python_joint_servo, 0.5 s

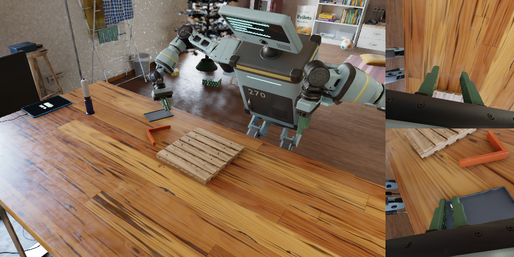R joints 76 111 -89 104 -10 55 -123, 302 -492 42, 37 73 -58, 89 -45 0, 12. L joints 142 58 -83 115 -70 106 -32, 432 279 267, -1 0 -100, 100 -4 -1, 41. Torso joints 336. Base. Camera 1392 498 818, -68 -51 -53, -60 80 1
right.servo_j([1.331, 1.940, -1.554, 1.809, -0.180, 0.963, -2.155])
right.gripper.move(0.012)
left.servo_j([2.473, 1.019, -1.456, 2.009, -1.217, 1.853, -0.557])
left.gripper.move(0.041)
torso.move(0.336)
base.move(0.000, 0.000, 0.000)

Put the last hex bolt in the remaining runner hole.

right.servo_j([1.301, 1.807, -1.468, 1.654, -0.329, 1.180, -2.193])
left.servo_j([2.474, 1.019, -1.457, 2.010, -1.218, 1.854, -0.555])
